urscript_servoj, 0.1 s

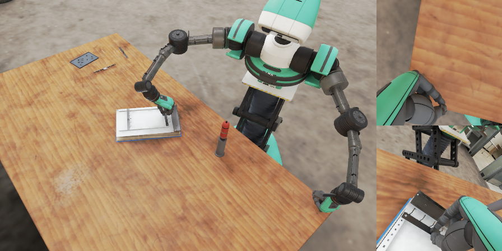R joints 92 62 -90 69 121 -100 -120, 479 -381 60, 1 0 -100, -61 79 0, 0, tips 15 36 124, 16 54 125, 6 44 64, -10 42 57, -21 41 52. L joints 83 42 -64 39 80 -104 28, 539 387 48, -70 -44 -56, -47 -30 83, 0, tips 15 -41 124, 16 -53 125, 6 -44 70, -10 -41 62, -21 -40 57. Torso joints 182. Base. Camera 1365 166 1115, -61 -29 -74, -48 87 6
servoj([1.6119, 1.0872, -1.5668, 1.2102, 2.1033, -1.7403, -2.1018]) # right
rq_move(255) # right
set_thumb([0.015, 0.036, 0.124]) # right
set_index([0.016, 0.054, 0.125]) # right
set_middle([0.006, 0.044, 0.064]) # right
set_ring([-0.010, 0.042, 0.057]) # right
set_little([-0.021, 0.041, 0.052]) # right
servoj([1.4453, 0.7292, -1.1203, 0.6800, 1.3969, -1.8168, 0.4823]) # left
rq_move(255) # left
set_thumb([0.015, -0.041, 0.124]) # left
set_index([0.016, -0.053, 0.125]) # left
set_middle([0.006, -0.044, 0.070]) # left
set_ring([-0.010, -0.041, 0.062]) # left
set_little([-0.021, -0.040, 0.057]) # left
set_torso([0.182])
set_base([0.000, 0.000, 0.0000])

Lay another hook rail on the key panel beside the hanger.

servoj([1.6059, 1.0835, -1.5661, 1.2031, 2.1013, -1.7356, -2.1080]) # right
set_thumb([0.016, 0.042, 0.123]) # right
set_index([0.018, 0.048, 0.123]) # right
set_middle([0.006, 0.044, 0.065]) # right
set_ring([-0.011, 0.042, 0.057]) # right
set_thumb([0.016, -0.042, 0.123]) # left
set_index([0.016, -0.051, 0.124]) # left
set_base([0.000, 0.000, 0.0001])
